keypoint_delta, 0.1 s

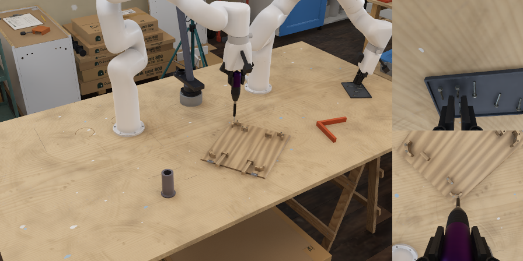R 150 762 1554, 1 100 0, -95 1 -32, 35. L 752 941 1911, -26 97 2, -9 0 -100, 8. Camera 983, 0 54 84, 100 0 0

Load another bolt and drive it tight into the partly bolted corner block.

R500501500468500489533499511 L499506500501501496501501505
